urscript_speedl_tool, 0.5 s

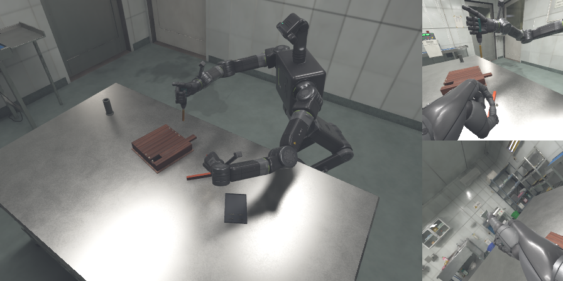R -117 731 1062, 9 2 -100, -99 -11 -9, 0, tips 65 95 80, 22 44 70, 5 43 71, -11 40 70, -29 46 72. L 46 954 880, 31 81 49, 63 21 -74, 0, tips 18 -39 106, 20 -52 108, 6 -44 65, -11 -42 57, -22 -42 52. Base. Camera 1059, 0 68 73, 100 -1 0

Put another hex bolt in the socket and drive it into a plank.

speedl(in_tool([0.079, -0.073, -0.004, 0.23, 0.00, -0.12]), a=5) # right
rq_move(255) # right
set_thumb([0.000, 0.000, 0.000]) # right
set_index([0.000, 0.000, 0.000]) # right
set_middle([0.000, 0.000, 0.000]) # right
set_ring([0.000, 0.000, 0.000]) # right
set_little([0.000, 0.000, 0.000]) # right
speedl(in_tool([0.034, -0.173, 0.020, 0.23, 0.54, -0.11]), a=5) # left
rq_move(254) # left
set_thumb([0.000, 0.000, 0.000]) # left
set_index([0.000, 0.000, 0.000]) # left
set_middle([0.000, 0.000, 0.000]) # left
set_ring([0.000, 0.000, 0.000]) # left
set_little([0.000, 0.000, 0.000]) # left
set_base([0.000, 0.000, 0.000])
